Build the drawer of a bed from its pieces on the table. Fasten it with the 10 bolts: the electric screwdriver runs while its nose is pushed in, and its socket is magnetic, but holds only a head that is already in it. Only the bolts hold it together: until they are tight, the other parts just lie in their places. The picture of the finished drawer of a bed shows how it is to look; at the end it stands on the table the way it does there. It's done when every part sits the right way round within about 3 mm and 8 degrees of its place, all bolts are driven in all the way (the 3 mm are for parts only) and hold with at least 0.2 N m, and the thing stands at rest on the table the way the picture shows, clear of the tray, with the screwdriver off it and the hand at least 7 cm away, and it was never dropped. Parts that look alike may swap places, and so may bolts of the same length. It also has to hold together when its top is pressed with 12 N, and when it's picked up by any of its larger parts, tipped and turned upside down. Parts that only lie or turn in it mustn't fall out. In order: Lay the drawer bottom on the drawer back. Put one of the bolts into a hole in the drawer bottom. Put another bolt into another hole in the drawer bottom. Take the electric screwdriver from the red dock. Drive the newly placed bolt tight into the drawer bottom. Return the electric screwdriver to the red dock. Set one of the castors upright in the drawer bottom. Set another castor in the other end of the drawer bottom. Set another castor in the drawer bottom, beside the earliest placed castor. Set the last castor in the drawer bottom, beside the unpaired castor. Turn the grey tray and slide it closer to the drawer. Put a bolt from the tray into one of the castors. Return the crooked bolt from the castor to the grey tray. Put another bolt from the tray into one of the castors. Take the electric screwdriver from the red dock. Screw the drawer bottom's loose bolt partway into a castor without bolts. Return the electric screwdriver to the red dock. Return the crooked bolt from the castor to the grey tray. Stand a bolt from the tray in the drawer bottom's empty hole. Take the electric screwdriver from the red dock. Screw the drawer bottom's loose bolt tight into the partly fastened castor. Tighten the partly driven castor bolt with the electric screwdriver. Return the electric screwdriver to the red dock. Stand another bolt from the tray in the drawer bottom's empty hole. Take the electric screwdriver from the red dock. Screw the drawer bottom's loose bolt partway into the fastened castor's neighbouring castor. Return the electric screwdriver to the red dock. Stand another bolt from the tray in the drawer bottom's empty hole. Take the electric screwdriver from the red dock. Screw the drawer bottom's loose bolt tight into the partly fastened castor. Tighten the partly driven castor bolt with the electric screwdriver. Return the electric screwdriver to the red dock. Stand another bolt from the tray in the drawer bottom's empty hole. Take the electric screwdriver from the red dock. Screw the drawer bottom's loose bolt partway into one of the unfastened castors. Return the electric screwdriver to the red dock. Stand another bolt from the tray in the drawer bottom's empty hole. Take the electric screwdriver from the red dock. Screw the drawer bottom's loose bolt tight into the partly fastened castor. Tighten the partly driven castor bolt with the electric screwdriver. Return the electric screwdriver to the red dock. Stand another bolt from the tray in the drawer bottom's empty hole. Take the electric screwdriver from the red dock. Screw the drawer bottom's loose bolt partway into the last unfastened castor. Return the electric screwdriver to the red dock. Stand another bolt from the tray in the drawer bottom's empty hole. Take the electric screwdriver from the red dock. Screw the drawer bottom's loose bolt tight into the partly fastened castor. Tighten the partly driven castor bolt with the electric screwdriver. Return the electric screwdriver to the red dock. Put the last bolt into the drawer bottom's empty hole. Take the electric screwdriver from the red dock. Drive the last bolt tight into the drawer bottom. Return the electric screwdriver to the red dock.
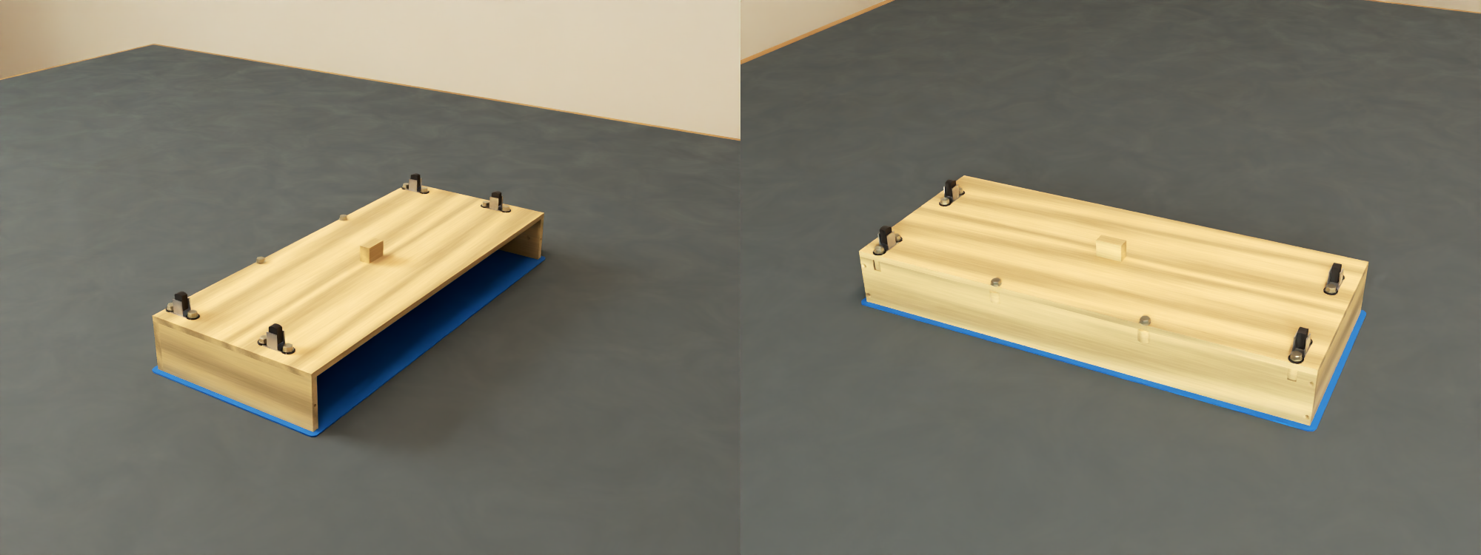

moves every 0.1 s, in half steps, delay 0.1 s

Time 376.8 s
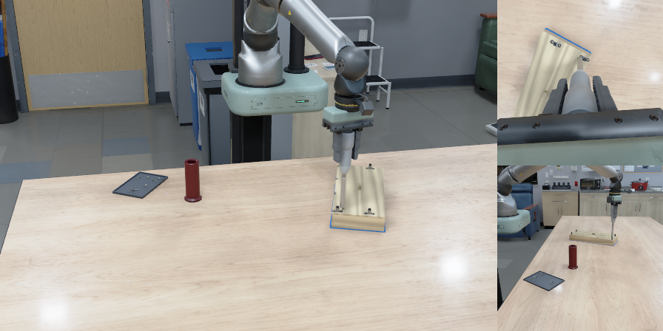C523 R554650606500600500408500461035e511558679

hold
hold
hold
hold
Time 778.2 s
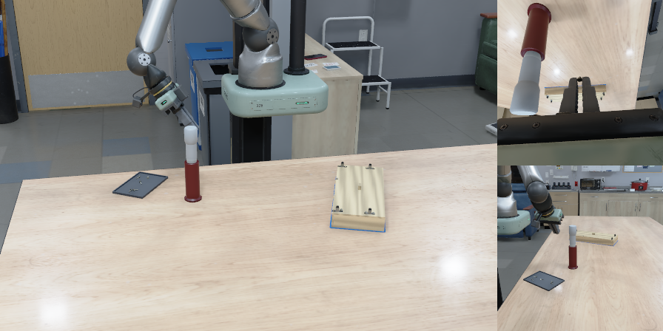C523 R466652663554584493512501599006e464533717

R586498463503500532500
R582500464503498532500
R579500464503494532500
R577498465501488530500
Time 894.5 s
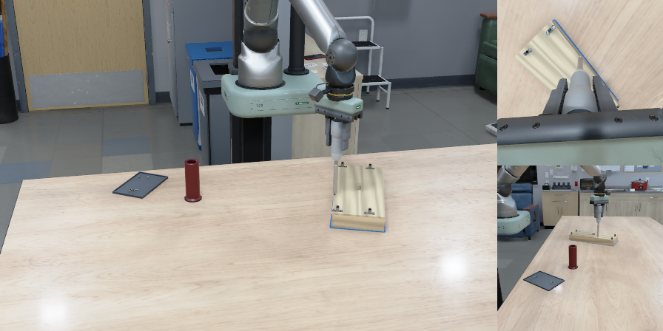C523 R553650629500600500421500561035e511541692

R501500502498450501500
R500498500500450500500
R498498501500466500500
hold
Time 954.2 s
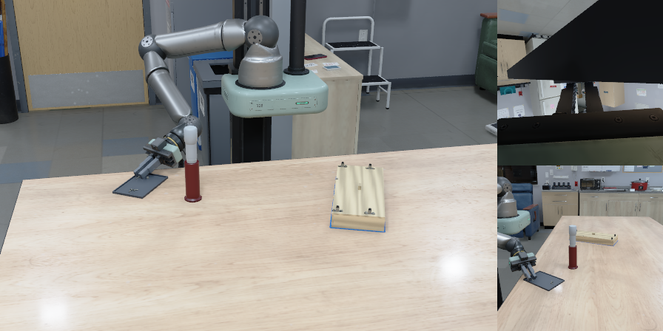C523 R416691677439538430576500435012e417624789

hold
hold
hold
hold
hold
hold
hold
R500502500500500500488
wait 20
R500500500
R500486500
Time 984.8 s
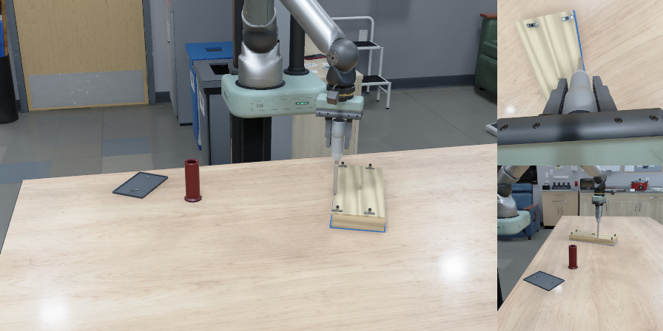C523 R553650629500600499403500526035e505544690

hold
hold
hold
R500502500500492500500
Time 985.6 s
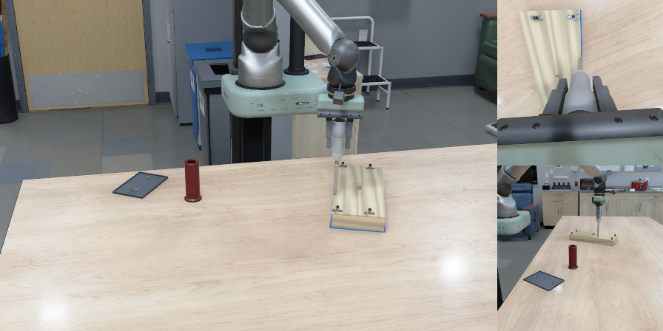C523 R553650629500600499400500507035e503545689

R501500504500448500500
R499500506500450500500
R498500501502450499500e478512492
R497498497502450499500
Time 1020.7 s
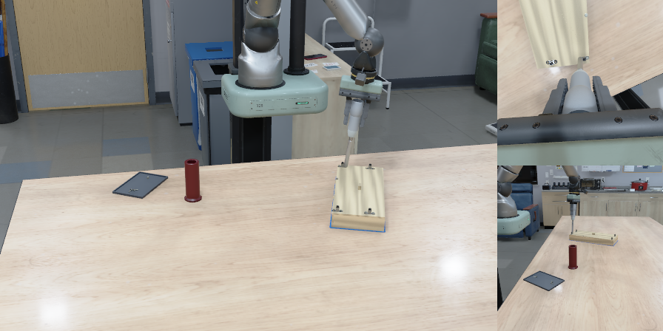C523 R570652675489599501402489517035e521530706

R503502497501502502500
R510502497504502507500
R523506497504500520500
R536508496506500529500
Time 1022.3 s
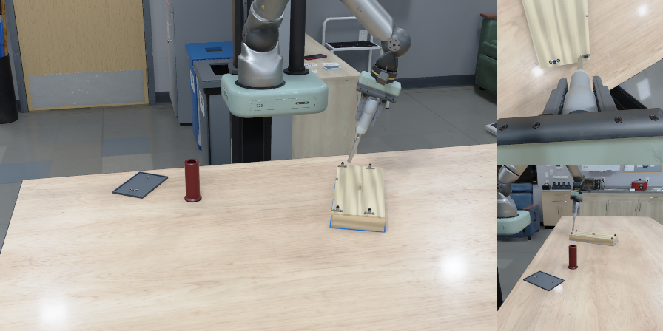C523 R576648674476597504405476517035e528534703

R487486503497500487500
R491488502498500491500
R496494501
hold
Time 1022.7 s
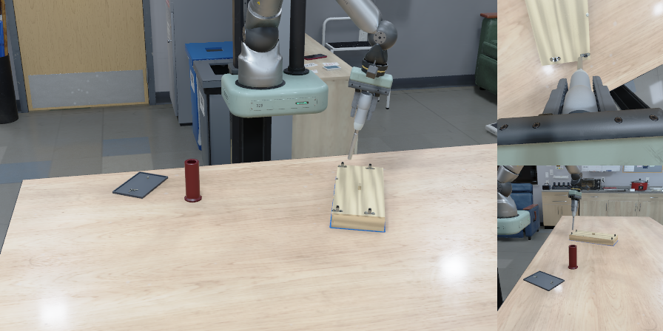C523 R574646674483598503403482517035e524530706

hold
hold
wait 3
R493490498
R483474496499502498500
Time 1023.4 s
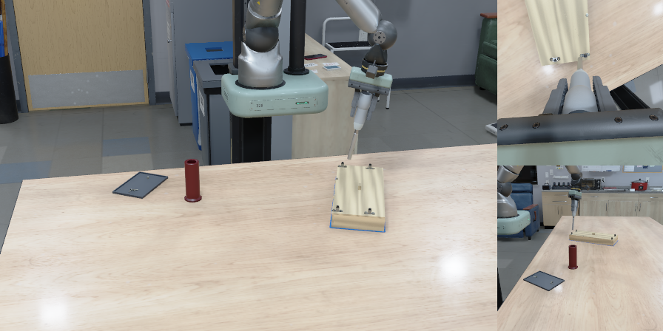C523 R574646674482598503403482517035e523530706

R464466491500506497500
R440466484500510497500
R423472478500516497500e450476528
R411476477499522498500
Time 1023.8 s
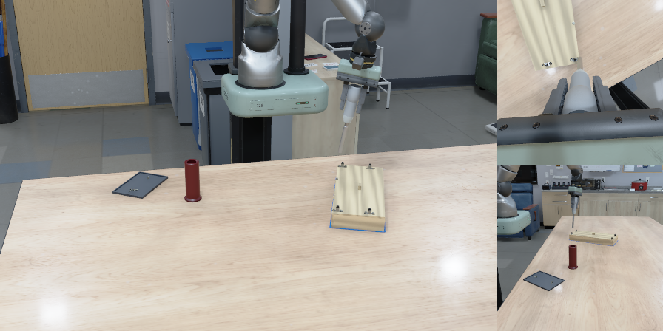C523 R562639671485599504404485525035e515524712

R406480474497524497500
R407482473499524496500
R406484474499524496500
R406486474497524497500
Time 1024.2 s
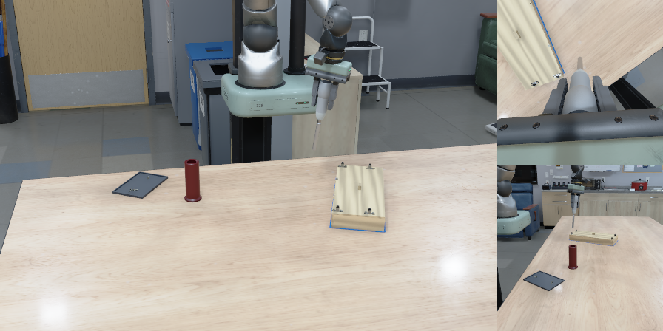C523 R541635665489599505410488542035e506520719

R404484478497526497500
R403484476497526497500e464494519
R404486478497524497500
R404490478497524497500
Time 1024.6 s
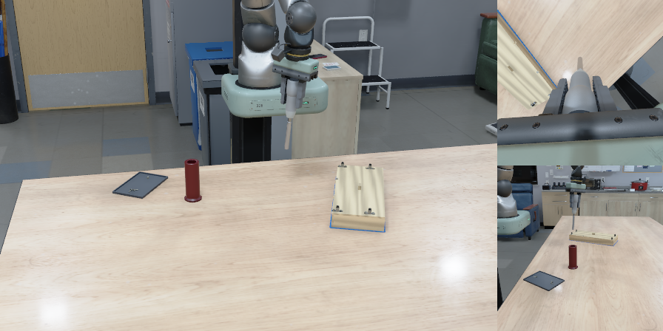C523 R520632659493600505420491559035e498519724

R404492478497524497500
R403492476496526498500
R403490476496526498500
R403486479497524497500
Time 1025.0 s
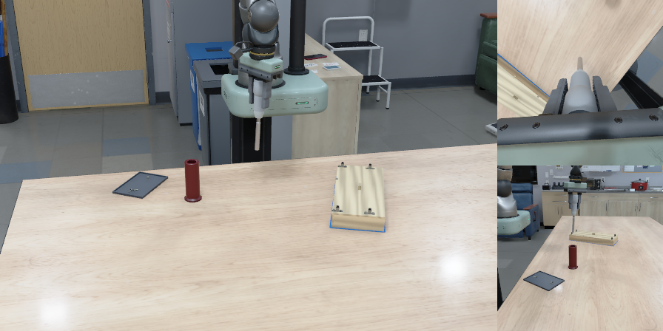C523 R498630654496600504432495573035e492519725

R404486481497526497500
R405490482496526498500e464508501
R407492481496524498500
R404494481496524498500
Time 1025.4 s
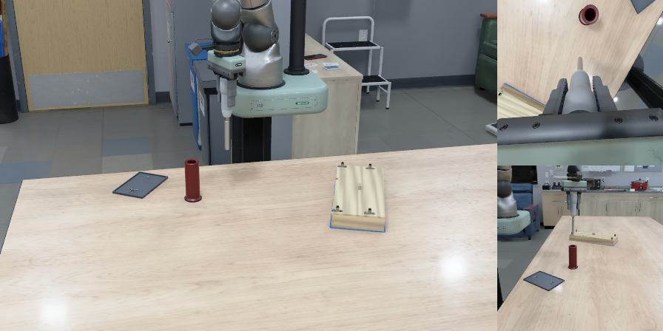C523 R477628650499600502447498585035e485521725

R411496480497520500500
R424498483497512500500
R445504486498506501500
R465512492
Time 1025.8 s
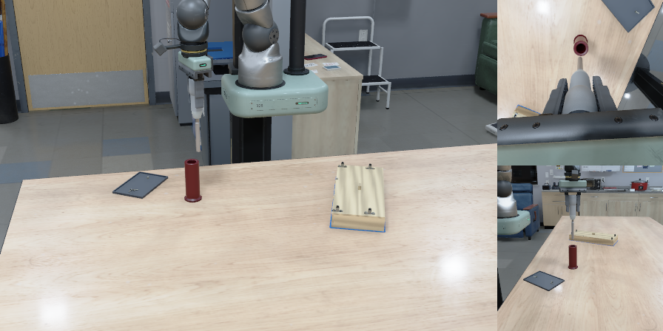C523 R460628646500600500457500590035e478524722

R482514497
hold
hold
hold
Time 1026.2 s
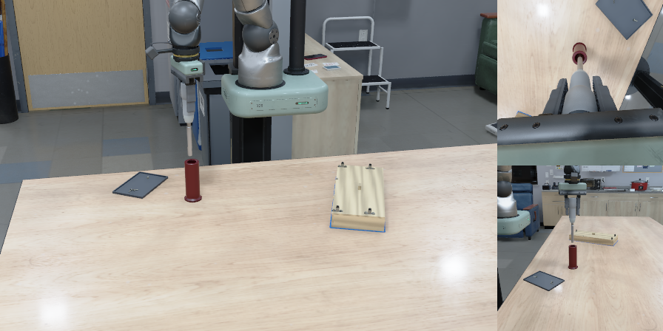C523 R458630646499600500457500590035e477525721

R500498500499500498500
hold
hold
hold
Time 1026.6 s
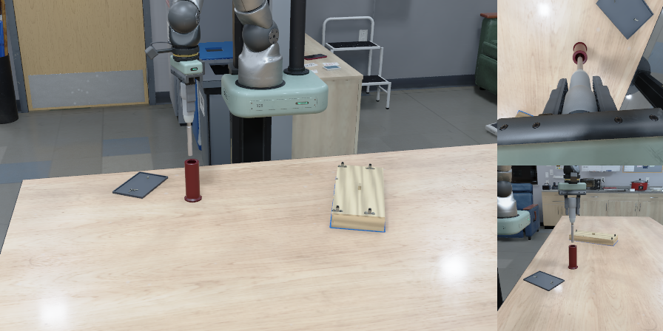C523 R458630646500600499457500590035e477525721

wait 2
R500506500
R501524502
R503544503
R504558502
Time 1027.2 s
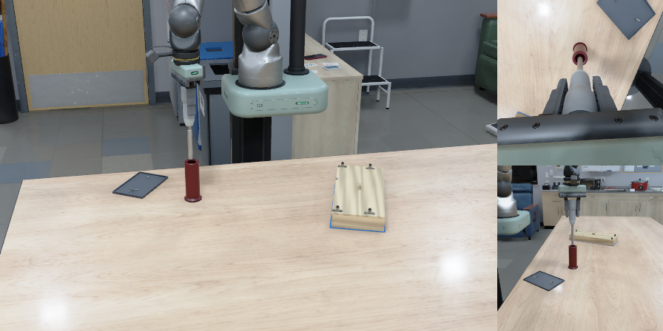C523 R458634646500600499457500590035e477525720

R503560500e480522475
R500558500
R498552501
R498546501
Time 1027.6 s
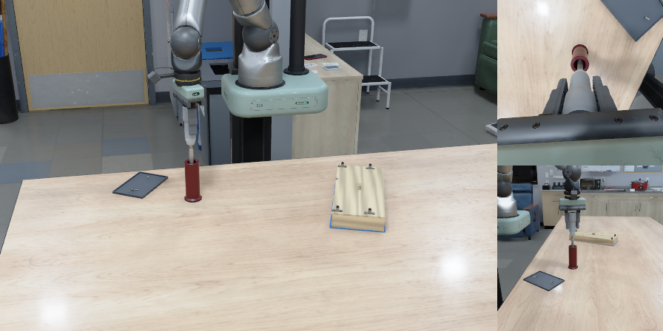C523 R458649646500600500457500590035e472531713

R500540500
R502534499
R502530499
R501524502
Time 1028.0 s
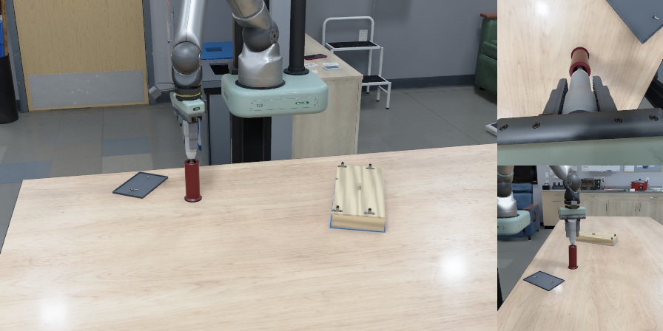C523 R459657646500600500457500590035e471535709

R501518502
R500512500
R500506500
hold
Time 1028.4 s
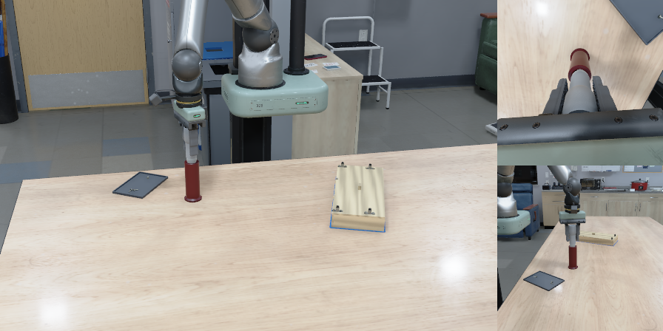C523 R459661646500600499457501590035e470536708

hold
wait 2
R498500501500500500525
hold
R500500500
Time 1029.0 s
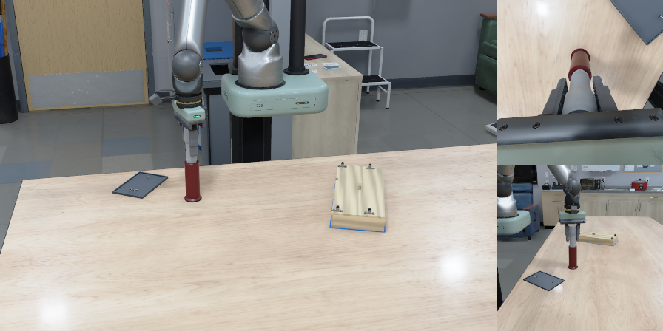C523 R459661646500600499457501590060e470536708

hold
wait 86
R500498500
R499480498
R500458497
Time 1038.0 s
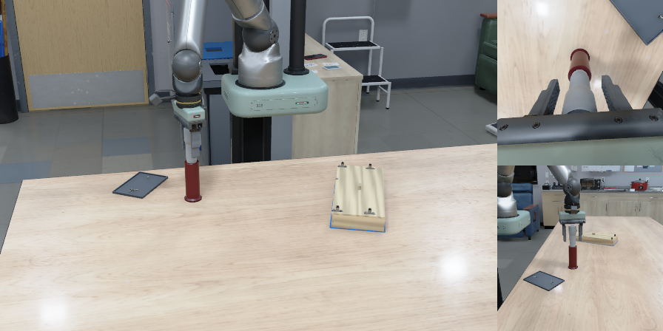C523 R459660646500600499457501590060e470536709

R500434497
R500418497e512470537
R498406501
R497398503
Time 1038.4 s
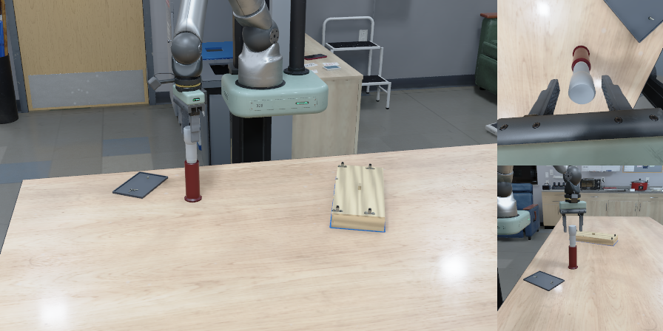C523 R459644645500600499457501590060e474528717

R487400506502498499500
R471408509502496499476
R447424515500494500500
R428440520501494502500
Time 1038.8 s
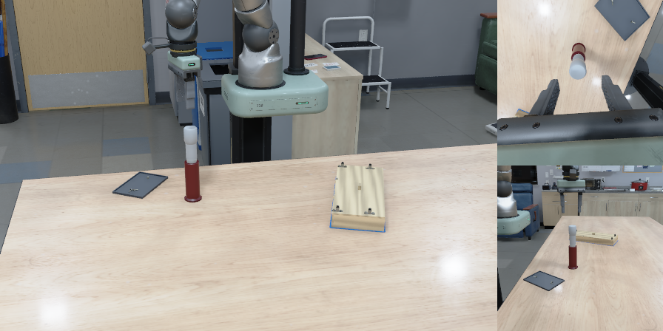C523 R454623647500600499455501589042e477523725

R414462524502494499500
R405484526502494499500
R405510526500494500500e455518506
R411534524500494500500
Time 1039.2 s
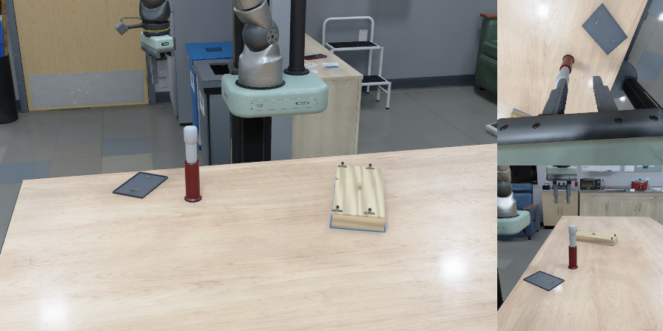C523 R434616652500600500451500587036e470525728

R428560520500496500500
R447580515500494503500
R465592511500494503500
R477600506500494500500
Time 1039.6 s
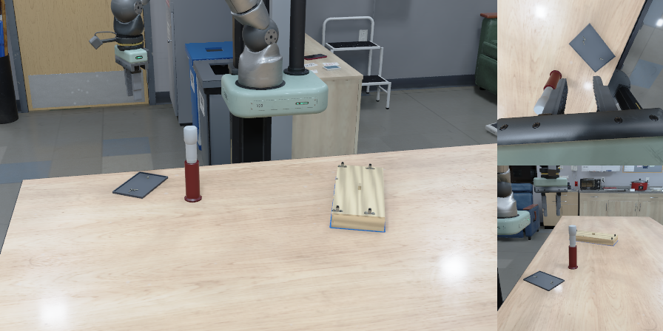C523 R420631656500600500447500585036e460531724

R486602501500494500500e458540478
R494602499498494501500
R498602501498494501500
R503600500500494500500
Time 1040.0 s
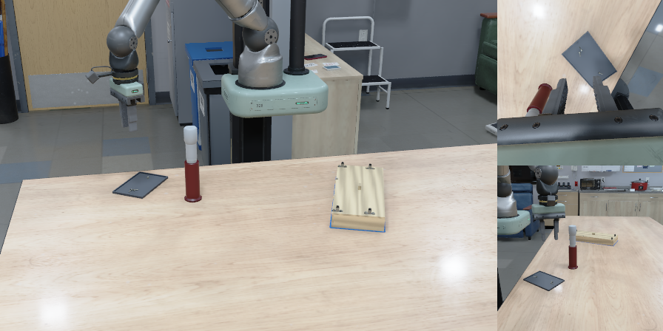C523 R417653657500600500443500582036e452541718

R501598502500496500500
R500598500498496501500
R499588498498496501500
R499574498e477548478
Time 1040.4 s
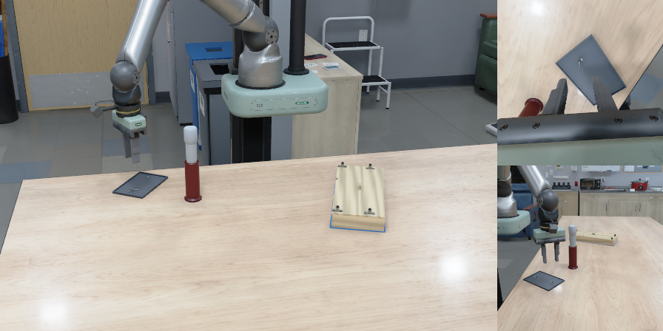C523 R418673657500600500441500580036e448549713

R497556500
R499542498
R500522500
R500506500500498500500
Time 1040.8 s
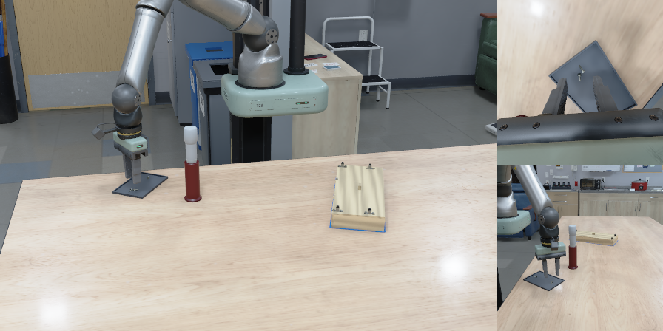C523 R417687656500600500440500580036e444559708

hold
hold
hold
hold
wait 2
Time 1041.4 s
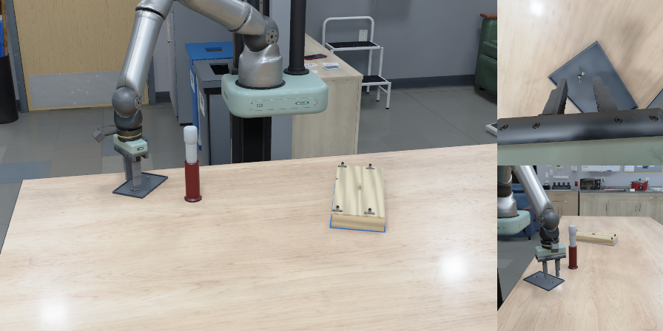C523 R417687656500600500439500579036e444559708

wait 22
R500502497500498500464
R501502494500490500500
R499504493500482500500
R499504493500476500500
R501506492500472500500
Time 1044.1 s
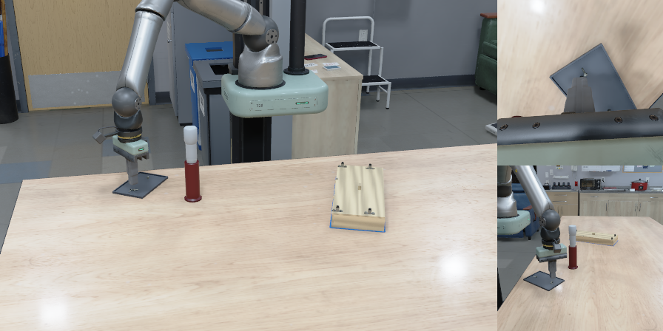C523 R417688655500600500432500573000e443560708

R501506492500472500500
R499504493500474500500
R499504493500476500500
R501504494500478500500
